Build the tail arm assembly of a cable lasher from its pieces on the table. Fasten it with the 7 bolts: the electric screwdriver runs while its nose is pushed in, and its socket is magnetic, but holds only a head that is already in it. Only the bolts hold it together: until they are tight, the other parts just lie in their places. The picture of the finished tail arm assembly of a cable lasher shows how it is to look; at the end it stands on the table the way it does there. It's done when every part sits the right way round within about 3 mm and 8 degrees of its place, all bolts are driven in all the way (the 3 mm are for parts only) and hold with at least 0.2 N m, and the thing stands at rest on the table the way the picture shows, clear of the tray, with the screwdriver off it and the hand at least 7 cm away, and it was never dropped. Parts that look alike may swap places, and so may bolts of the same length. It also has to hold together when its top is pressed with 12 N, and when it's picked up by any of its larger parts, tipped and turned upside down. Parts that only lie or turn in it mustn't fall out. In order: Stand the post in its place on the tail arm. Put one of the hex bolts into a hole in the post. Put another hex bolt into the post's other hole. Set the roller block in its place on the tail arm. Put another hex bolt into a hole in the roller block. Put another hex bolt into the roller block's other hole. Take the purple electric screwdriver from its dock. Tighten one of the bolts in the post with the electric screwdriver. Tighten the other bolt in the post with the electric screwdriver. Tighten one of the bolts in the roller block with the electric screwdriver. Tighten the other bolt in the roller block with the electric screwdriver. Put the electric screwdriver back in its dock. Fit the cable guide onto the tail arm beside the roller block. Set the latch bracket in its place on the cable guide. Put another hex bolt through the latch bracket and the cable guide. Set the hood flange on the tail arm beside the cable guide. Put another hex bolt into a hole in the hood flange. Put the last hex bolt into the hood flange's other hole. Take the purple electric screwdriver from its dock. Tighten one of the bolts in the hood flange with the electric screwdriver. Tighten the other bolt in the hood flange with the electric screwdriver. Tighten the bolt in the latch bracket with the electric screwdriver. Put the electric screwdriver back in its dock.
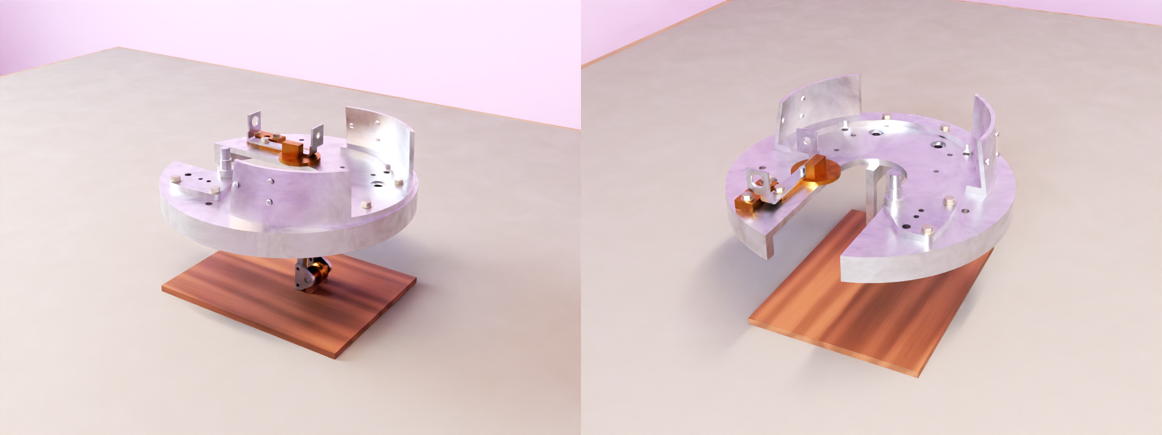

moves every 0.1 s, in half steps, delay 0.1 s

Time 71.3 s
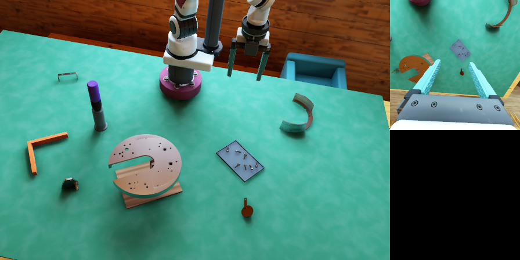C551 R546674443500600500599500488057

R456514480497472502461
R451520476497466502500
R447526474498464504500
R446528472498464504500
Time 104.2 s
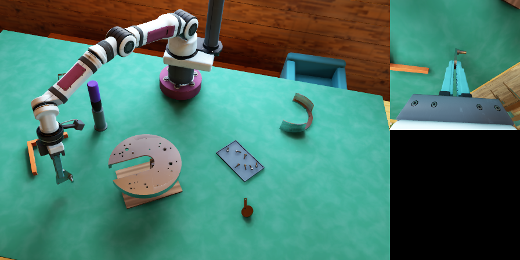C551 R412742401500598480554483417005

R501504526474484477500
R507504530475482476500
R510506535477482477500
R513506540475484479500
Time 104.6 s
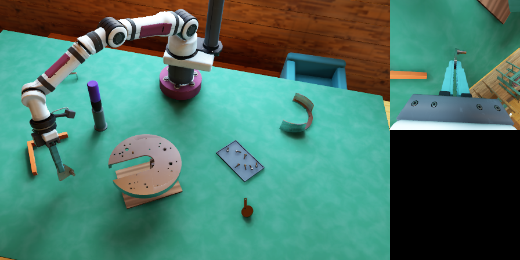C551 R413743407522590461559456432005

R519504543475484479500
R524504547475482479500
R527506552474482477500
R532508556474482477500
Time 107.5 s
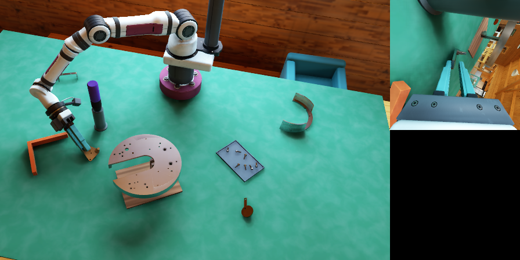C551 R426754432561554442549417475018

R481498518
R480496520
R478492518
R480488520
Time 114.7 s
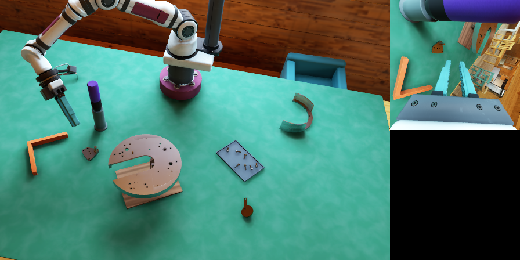C551 R421725437545571446549430448021

R514474495527520507500
R514482495529520509500
R515488497527520510500
R515494497527520510500
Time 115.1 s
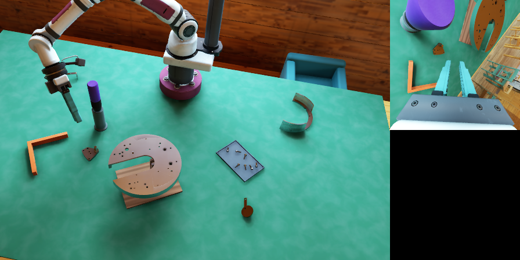C551 R424720436532584456543446428021

R515498497527520510500
R514504495528520512500
R514510495528520512500
R513514498528520512500
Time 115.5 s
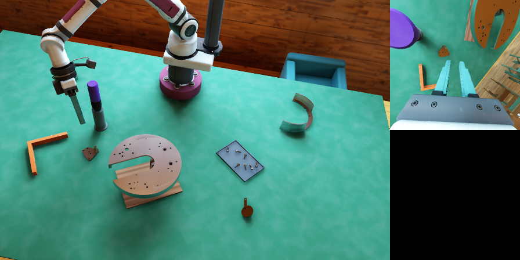C551 R427720436521593468536463415021

R513522498525522511500
R513534498525522511500
R514550500527520513500
R514568500524520513500
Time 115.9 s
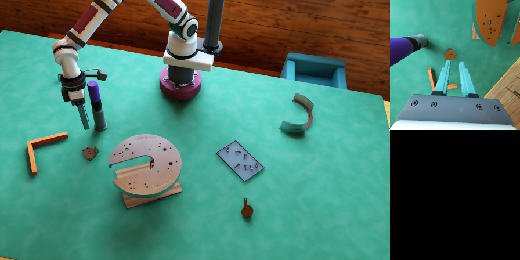C551 R430727435508599487523486404021

R510574497520516510500
R506570498512510506500
R502556499505506504500
R502542499
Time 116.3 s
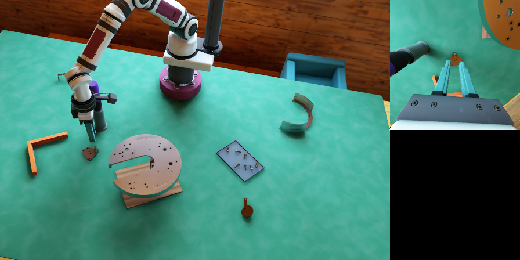C551 R432742435501600500513500401021

R500524500
R500508500500500500500
hold
hold
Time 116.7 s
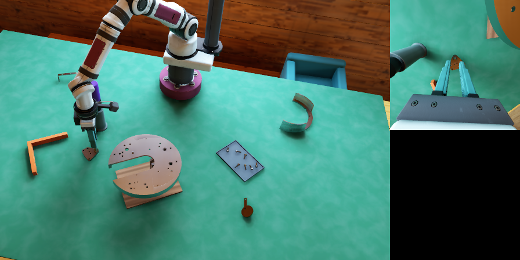C551 R432746435500600500513500401021

hold
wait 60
R500506500500502500500
R500514500500508500500
R498524501500510500500
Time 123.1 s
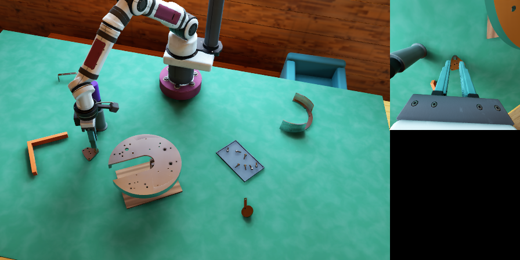C551 R432747435500600500510500401021

R498530501500510500500
R500528500
R500520500
R500512500
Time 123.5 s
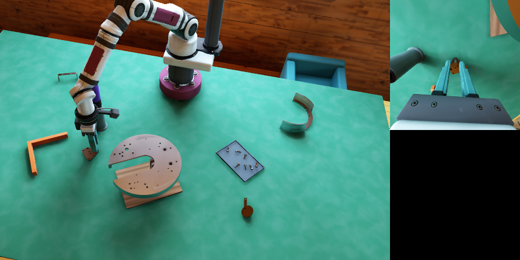C551 R432753435500600500506500400021

hold
hold
R500498500500502500479
hold
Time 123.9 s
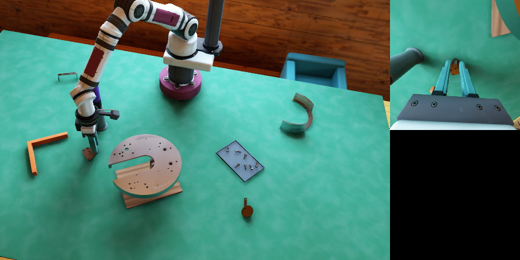C551 R432754435500600500505500400021

hold
hold
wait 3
R500492500
R500482500
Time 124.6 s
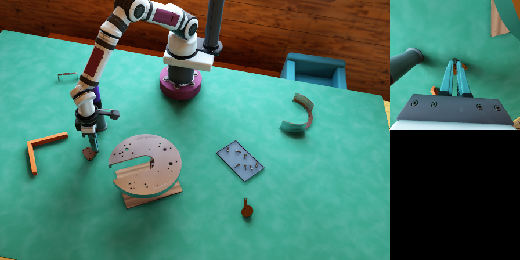C551 R432753435500600500505500400008

R500468500
R500460500
R500470500
hold
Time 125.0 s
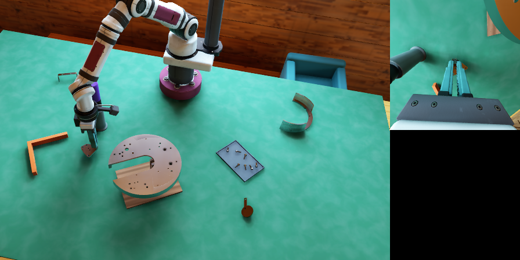C551 R432747435500600500505500400008

hold
hold
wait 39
R500492497498498501500
R502474496498496501500
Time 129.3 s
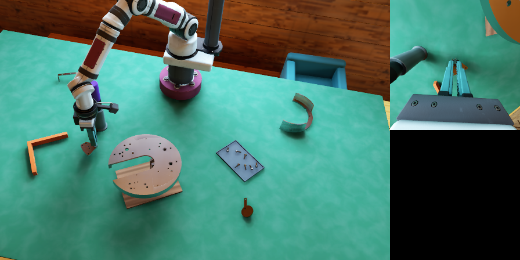C551 R432746435500600500505500400008

R507456493500492500500
R513440483502484499500
R520434473500474500500
R530436466500466500500
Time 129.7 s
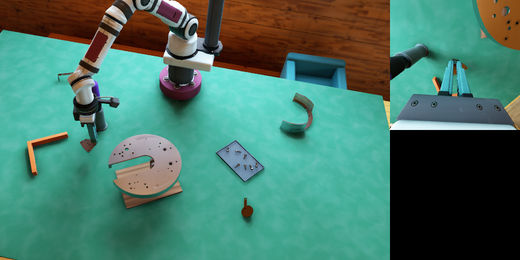C551 R434736432500600500514500401008

R532442462500464500500
R534450461500464500500
R535458460500464500500
R535464460500462500500
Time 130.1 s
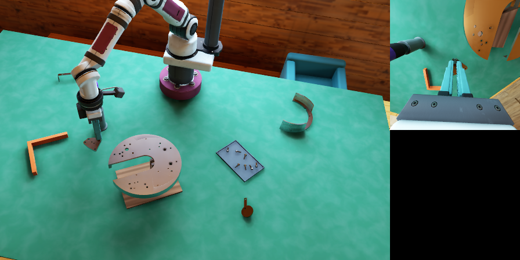C551 R441724424499600500540500408008

R535470460500462500500
R537472459500464500500
R540474459499464498500
R539478458499462498500
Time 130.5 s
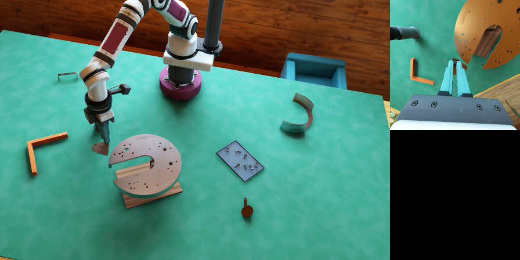C551 R450717415499600500563501423008

R539480458497462500500
R539484458498464501500
R541490458498464501500
R543494457499464498500
